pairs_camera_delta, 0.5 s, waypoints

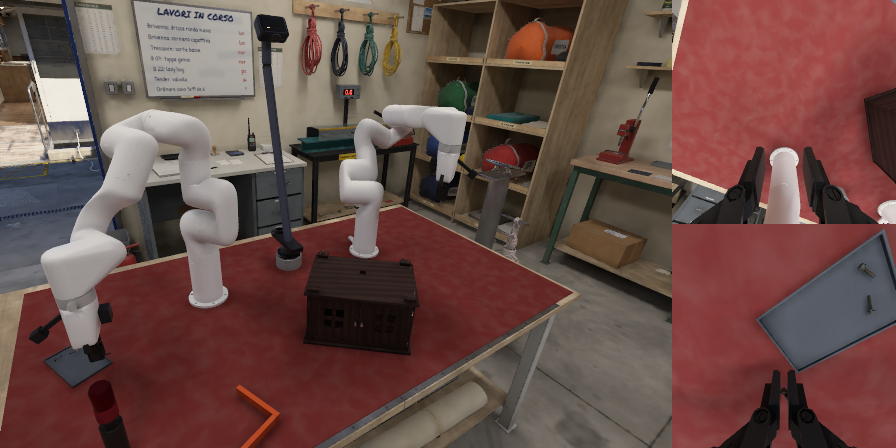R -595 313 895, 0 91 41, -41 -37 83, 7. L 385 -118 1317, -5 91 42, -44 36 -82, 40. Camera 762, 5 -90 -42

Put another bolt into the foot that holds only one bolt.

R: position x=+79 y=-46 z=-64 rotation rx=+5.4 ry=-16.3 rz=-17.4 grip=-7 | L: position x=+0 y=+0 z=+0
